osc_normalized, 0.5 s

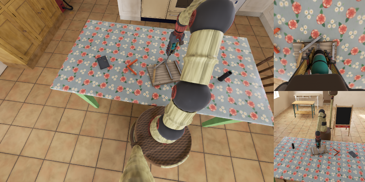R 578 -311 932, 0 1 -100, -10 -100 -1, 34. Base. Camera 34 169 1623, 38 -13 -92, -31 -95 0

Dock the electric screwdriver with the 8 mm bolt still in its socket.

[0.003, 0.035, 0.018, 0.000, 0.000, 0.000, 1.00, 0.000, 0.000, 0.000]
